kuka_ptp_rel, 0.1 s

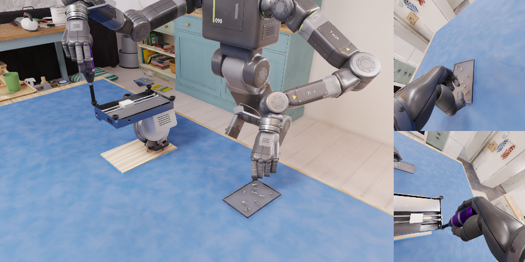R joints 71 6 -26 56 52 -88 -30, 631 -66 317, 0 3 -100, 57 82 2, 28, tips 16 27 124, 23 70 125, 6 70 125, -10 43 56, -22 42 51. L joints -4 60 -21 110 16 -60 68, 389 414 37, 2 2 -100, -90 -44 -3, 4, tips 17 -33 107, 18 -61 108, 6 -44 75, -10 -40 66, -21 -39 60. Torso joints 347. Base. Camera 1058 834 621, -62 -62 -49, -71 70 0

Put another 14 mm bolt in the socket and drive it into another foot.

R: GRIP(13.2)
L: GRIP(3.7)
